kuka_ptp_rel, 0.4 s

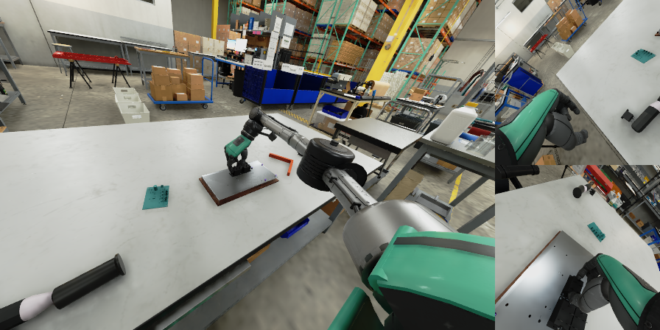R joints 98 43 -81 34 114 -92 -99, 623 -400 48, 2 -11 -99, 1 99 -11, 11, tips 15 29 124, 15 64 125, 7 45 63, -11 43 56, -21 42 51. L joints 104 79 -56 111 91 -86 17, 503 324 287, 0 0 -100, -96 27 0, 21, tips 15 -22 124, 15 -72 126, 6 -44 74, -10 -41 66, -22 -39 59. Torso joints 146. Base. Head -38 22. Camera 189 -57 441, 61 -57 -55, -59 -79 16

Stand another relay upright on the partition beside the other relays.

R: PTP_REL {A1 0.00, A2 0.09, A3 0.00, A4 0.18, A5 0.01, A6 0.03, A7 0.08}
R: GRIP(15.5)
R: SET_thumb({thumb_x -1.2, thumb_y -10.3, thumb_z 1.0})
R: SET_index({index_x -1.0, index_y 9.8, index_z 2.3})
L: GRIP(20.4)
